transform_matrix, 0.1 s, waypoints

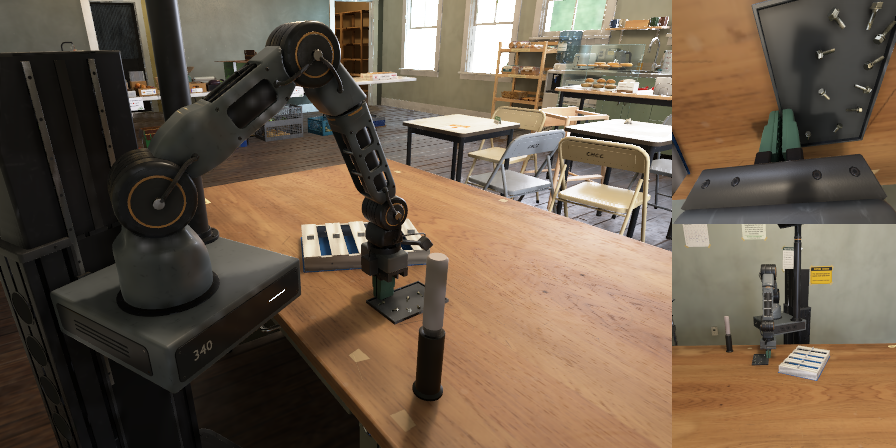R 269 370 15, 1 1 -100, 90 -44 1, 3. Base. Camera 621 -387 514, -49 79 -38, 85 52 -2
matrix: 0.445 0.896 0.012 0.269 0.896 -0.445 0.006 0.370 0.010 0.008 -1.000 0.015; gripper: 0.003
base: 0.000 0.000 0.000

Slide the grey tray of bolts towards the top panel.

matrix: 0.498 0.867 -0.003 0.236 0.867 -0.498 -0.002 0.367 -0.004 -0.001 -1.000 0.014; gripper: 0.000
